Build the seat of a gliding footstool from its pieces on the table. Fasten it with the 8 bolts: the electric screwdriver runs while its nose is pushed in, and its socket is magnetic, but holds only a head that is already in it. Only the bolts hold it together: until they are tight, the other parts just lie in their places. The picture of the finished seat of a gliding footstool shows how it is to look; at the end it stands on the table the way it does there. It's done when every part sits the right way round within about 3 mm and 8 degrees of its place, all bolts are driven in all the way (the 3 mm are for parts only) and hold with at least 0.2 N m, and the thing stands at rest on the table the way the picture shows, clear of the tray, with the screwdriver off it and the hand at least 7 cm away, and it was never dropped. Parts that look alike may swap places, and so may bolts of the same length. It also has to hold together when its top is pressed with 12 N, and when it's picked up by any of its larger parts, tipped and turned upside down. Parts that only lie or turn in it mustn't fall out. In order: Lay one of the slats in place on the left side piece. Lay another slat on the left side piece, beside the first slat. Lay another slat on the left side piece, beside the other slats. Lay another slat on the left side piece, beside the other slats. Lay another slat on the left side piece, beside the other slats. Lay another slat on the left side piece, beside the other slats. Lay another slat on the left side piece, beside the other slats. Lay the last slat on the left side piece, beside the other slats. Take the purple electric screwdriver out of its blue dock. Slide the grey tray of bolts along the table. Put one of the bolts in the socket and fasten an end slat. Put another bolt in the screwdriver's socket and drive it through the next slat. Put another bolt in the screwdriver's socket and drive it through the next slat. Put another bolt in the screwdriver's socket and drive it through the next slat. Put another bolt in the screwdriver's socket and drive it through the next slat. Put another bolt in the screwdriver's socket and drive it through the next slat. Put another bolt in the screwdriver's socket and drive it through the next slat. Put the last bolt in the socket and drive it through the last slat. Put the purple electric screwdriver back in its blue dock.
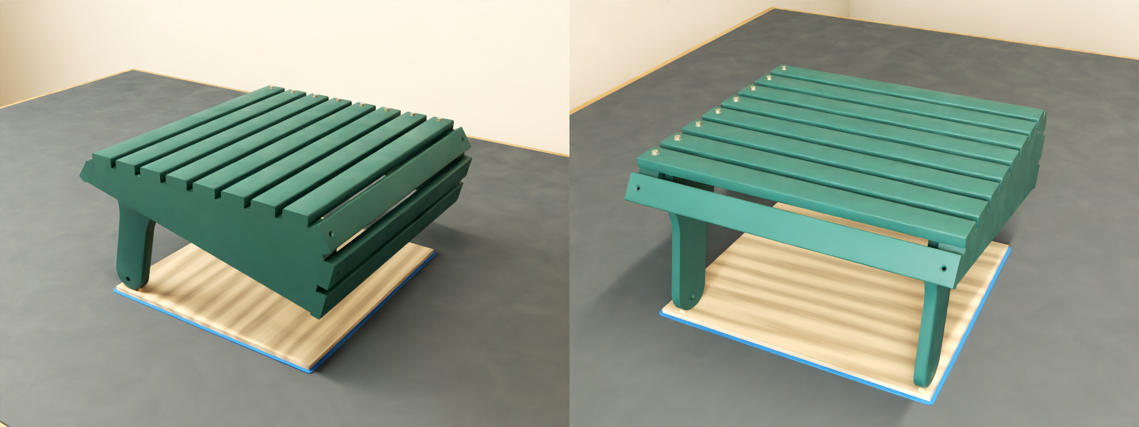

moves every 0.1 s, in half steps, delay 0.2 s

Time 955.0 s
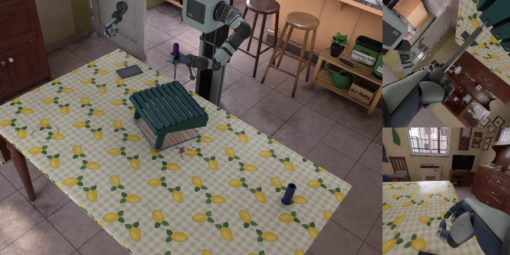C543 R408798760527572436405507468003t515528590i515551592m505537562r492534555e450705816 L491778679402510485515493401000t530447587i517470558m505471558r492473553e589738697

L500498504
L500498504
L502498504
hold
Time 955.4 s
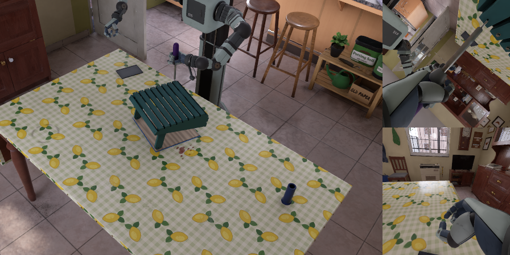C543 R408798760527572436405507468003t515528590i515551592m505537562r492534555e450706816 L491778679402510485515493401000t530447587i517470558m504471558r492473553e589738697

hold
hold
hold
hold
Lm501491492
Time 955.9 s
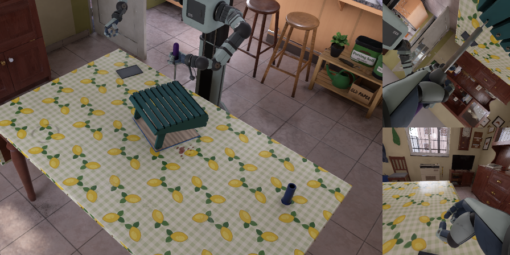C543 R408798760527572436405507468003t515528590i515551592m505537562r492534555e450705816 L491778679402510485515493401000t530447587i517470558m504471558r492473553e589738697

hold
hold
hold
hold
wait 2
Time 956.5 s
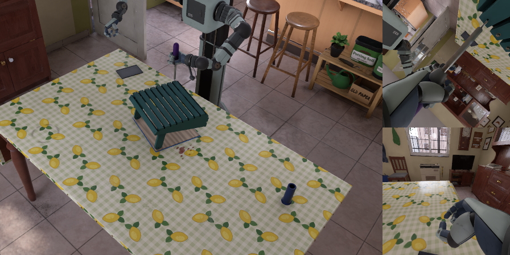C543 R408798760527572436405507468003t515528590i515551592m505537562r492534555e450705816 L491778679402510485515493401000t530447587i517470558m505471558r492473553e589738697

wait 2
L504498503m499491493
L505498502
L505498502
L504498500
L504498500
L504498503
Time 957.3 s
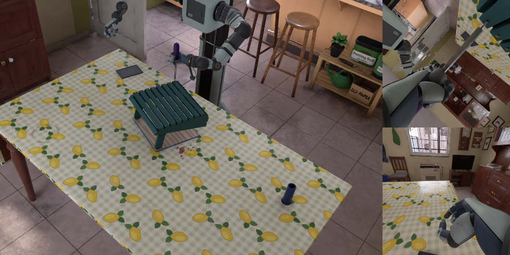C543 R408798760527572436405507468003t515528590i515551592m505537562r492534555e450705816 L492778679402510485515493401000t530447587i517470559m504471558r492473553e589738697

L503496505
hold
L500496504
L497498504m501491492
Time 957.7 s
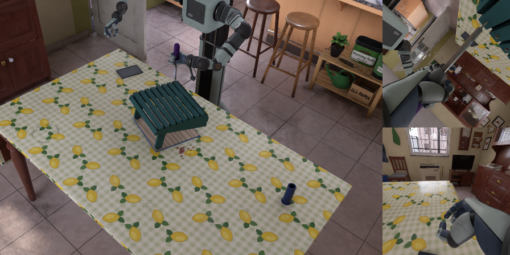C543 R408798760527572436405507468003t515528590i515551592m505537562r492534555e450705816 L492779679402510484515493401000t530447587i517470559m504471558r492473553e589738697

L496500502
hold
L503500501
hold
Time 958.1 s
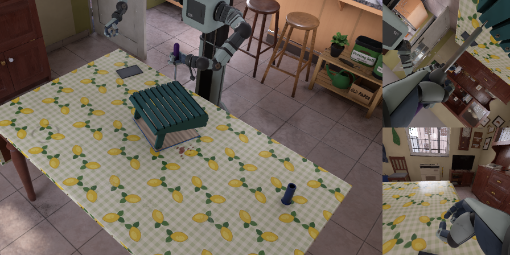C543 R408798760527572436405507468003t515528590i515551592m505537562r492534555e450705817 L492779679402510484515493401000t530447587i517470559m505471558r492473553e589739697

L505498502i500492489
L504498503
L503500505m499491492
L501500506
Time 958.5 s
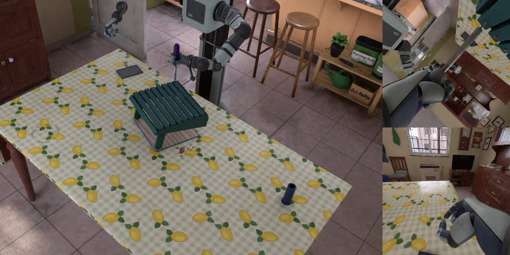C543 R408798760527572436405507468003t515528590i515551592m505537562r492534555e450705817 L492779678402510485515493401000t530447587i516470559m505471558r492473553e589739697

L501500506
L498500505
Li501492490
L498498501
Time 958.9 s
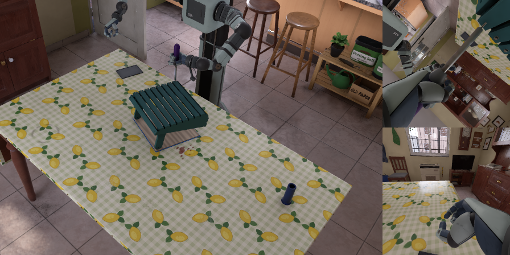C543 R408798760527572436405507468003t515528590i515551592m505537562r492534555e450705816 L492779679402509484515493401000t529447587i516470558m504471558r492473553e589739697

hold
L500500500
L503500501i502492490
L505500502
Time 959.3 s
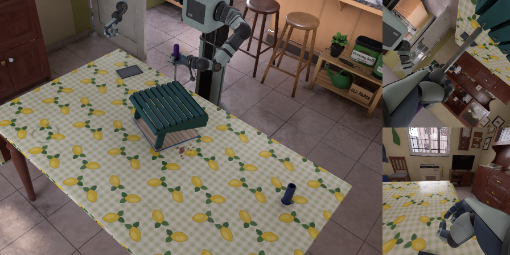C543 R408798760527572436405507468003t515528590i515551592m505537562r492534555e450705816 L492780679402510484515493401000t529447587i516470558m504471558r492473553e589739696

L506498503m501491492
L503498505
L498500505
L498502505
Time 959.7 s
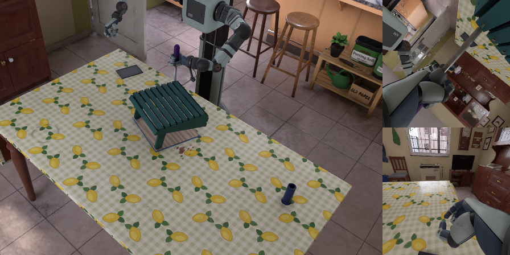C543 R408798760527572436405507468003t515528590i515551592m505537562r492534555e450705816 L492780678402510485515493401000t530447587i517470559m505471558r492473553e589740696

L500504504
L502504504
L502506504
L502508504m499491492
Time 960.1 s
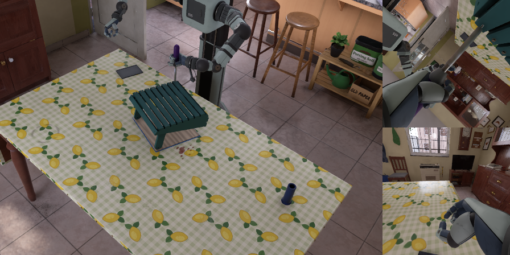C543 R408798760527572436405507468003t515528590i515551592m505537562r492534555e450705816 L492781679402509484515493401000t530447587i517470559m505471558r492473553e589740696

L501498502i501492489
hold
hold
hold
